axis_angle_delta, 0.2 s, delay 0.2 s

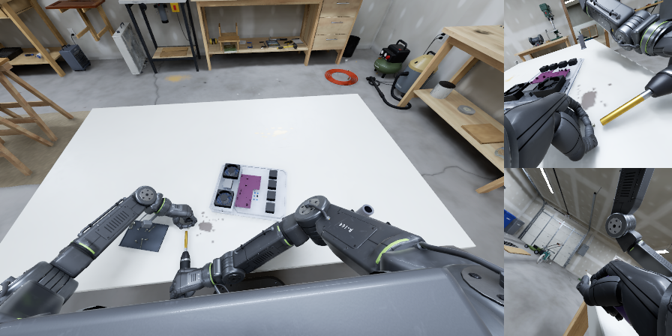R 158 227 780, -21 64 -74, 1 76 65, 0, tips 31 55 85, 17 32 58, 4 29 60, -7 24 58, -18 24 58. L 372 212 757, -38 -8 -92, -23 97 1, 0, tips 15 -34 90, 16 -45 91, 5 -37 55, -8 -35 49, -18 -34 44. Base. Head -6 54. Camera 125 -6 1452, 58 -6 -81, -10 -99 0

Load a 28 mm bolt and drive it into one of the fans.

right position: 0.0 0.0 0.0; rotation: -0.37 -0.93 0.01 0.4; thumb: -0.3 0.2 -0.1; index: -0.1 0.6 -1.1; middle: 0.0 0.9 -1.6; ring: -0.1 1.1 -1.3; little: 0.0 1.0 -2.2
left position: -0.1 0.0 -0.3; thumb: 0.1 -0.3 0.0; index: 0.0 0.3 -0.2; middle: 0.0 0.0 0.0; ring: 0.0 0.0 0.0; little: 0.0 0.0 0.0
base: 0.0 0.0 0.0
head: 0.0 0.1
